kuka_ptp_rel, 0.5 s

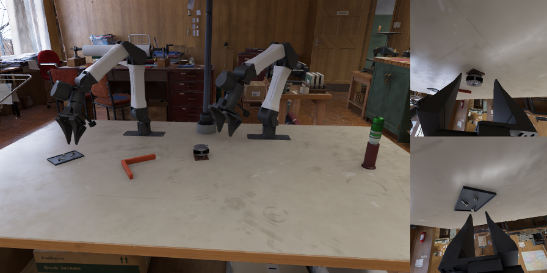R joints -46 -2 126 24 63 -38, 333 -511 57, 64 -2 -77, 2 100 -1, 28. L joints 50 -20 133 35 91 0, 236 97 83, 36 -39 -85, 76 65 2, 68. Camera 1361 104 476, -94 -8 -35, -8 100 0

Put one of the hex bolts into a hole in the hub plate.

R: PTP_REL {A1 -0.84, A2 1.07, A3 0.42, A4 -2.07, A5 -0.59, A6 0.45}
R: GRIP(28.7)
L: GRIP(68.5)
